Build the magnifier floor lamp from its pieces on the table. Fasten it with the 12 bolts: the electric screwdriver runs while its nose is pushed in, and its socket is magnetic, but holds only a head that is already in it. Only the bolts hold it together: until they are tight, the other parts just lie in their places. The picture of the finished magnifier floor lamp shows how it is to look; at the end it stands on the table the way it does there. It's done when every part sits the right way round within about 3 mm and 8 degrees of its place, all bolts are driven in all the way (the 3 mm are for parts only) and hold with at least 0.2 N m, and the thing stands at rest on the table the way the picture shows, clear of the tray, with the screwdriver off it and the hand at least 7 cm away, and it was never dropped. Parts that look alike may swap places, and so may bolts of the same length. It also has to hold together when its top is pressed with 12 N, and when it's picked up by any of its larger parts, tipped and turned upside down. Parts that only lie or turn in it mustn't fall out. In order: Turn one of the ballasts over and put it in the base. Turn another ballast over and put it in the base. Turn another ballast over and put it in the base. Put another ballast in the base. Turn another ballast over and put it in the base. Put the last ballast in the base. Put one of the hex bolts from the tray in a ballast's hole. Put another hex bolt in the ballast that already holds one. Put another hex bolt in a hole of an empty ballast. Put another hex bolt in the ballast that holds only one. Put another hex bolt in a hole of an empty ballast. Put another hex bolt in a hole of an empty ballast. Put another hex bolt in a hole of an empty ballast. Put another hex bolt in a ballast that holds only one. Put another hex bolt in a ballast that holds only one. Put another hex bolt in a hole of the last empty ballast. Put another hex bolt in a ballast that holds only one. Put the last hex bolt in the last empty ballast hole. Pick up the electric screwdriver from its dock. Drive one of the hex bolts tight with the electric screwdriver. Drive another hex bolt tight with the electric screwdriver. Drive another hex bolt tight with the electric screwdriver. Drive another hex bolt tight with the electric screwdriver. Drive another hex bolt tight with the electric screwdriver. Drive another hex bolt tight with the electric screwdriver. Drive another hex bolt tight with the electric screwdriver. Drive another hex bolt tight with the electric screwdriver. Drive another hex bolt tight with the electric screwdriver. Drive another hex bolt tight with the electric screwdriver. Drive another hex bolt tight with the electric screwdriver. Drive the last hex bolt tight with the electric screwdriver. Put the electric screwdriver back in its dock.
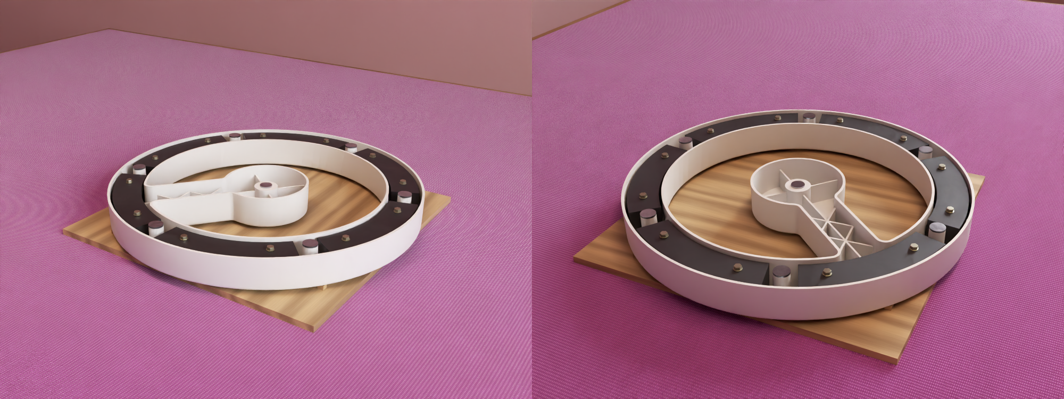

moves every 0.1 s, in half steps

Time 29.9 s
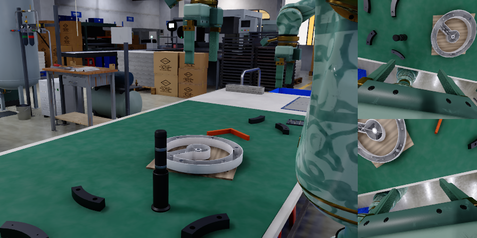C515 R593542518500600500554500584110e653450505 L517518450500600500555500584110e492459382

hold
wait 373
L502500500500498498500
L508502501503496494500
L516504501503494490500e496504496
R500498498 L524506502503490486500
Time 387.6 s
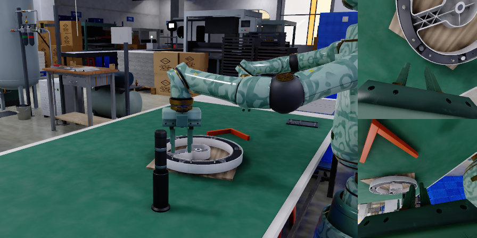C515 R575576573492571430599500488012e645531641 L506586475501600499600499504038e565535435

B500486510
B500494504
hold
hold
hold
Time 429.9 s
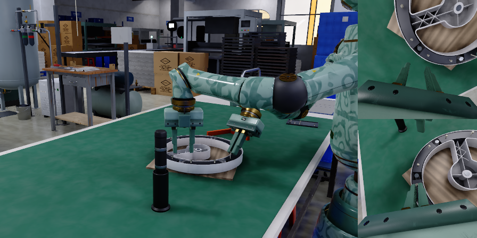C515 R548595493454577455432502573006e624572565 L507587475501600499600499505038e568535436

hold
R502502500
R502506500
hold
R500500500500500500500
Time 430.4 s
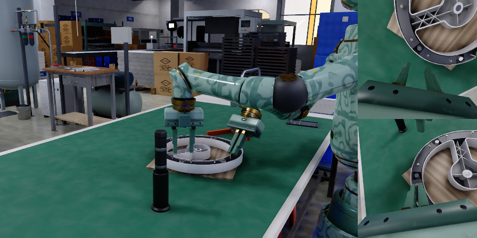C515 R548595493453576455432501573006e624572565 L508587476501600499600499505038e568535436

R500500500500500498500
hold
hold
hold
hold
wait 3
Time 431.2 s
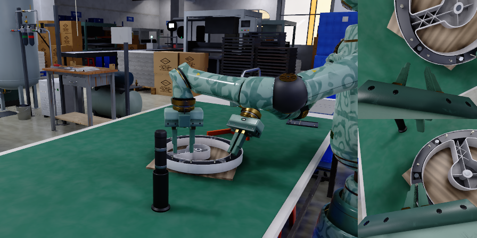C515 R548595493454576455432502573006e624572565 L507587476501600499600499505038e568535436

hold
hold
hold
hold
hold
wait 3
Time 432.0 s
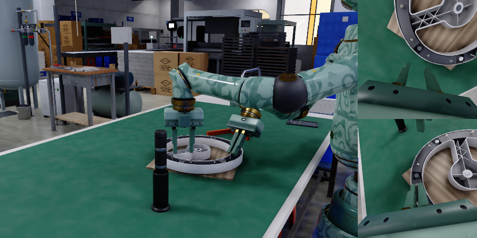C515 R548595493454576455432502573006e624572565 L507587475501600499600499505038e568535436

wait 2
R502500500
R502498500
hold
R500498498
R500500498
R502502500
R502504500502500500500
R502506500502500500500
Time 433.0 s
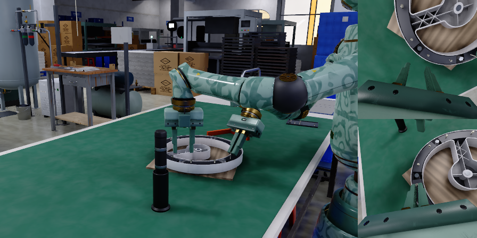C515 R548595493454576455432501573006e624572565 L508587476501600499600499505038e568535436

hold
R500500500
hold
hold
R502500500
